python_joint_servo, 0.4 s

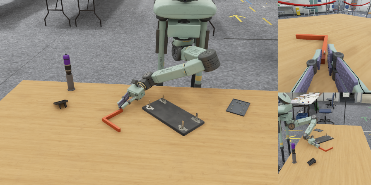R joints -25 105 112 137 -2 -71 67, 677 -330 35, 80 -54 -26, -56 -83 0, 13. Torso joints 521. Base. Camera 1841 -113 788, -86 -9 -50, -10 99 -1
arm.servo_j([-0.435, 1.834, 1.957, 2.384, -0.041, -1.236, 1.172])
arm.gripper.move(0.013)
torso.move(0.521)
base.move(0.000, 0.000, 0.000)

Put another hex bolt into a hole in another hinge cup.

arm.servo_j([-0.435, 1.832, 1.959, 2.359, -0.035, -1.204, 1.174])
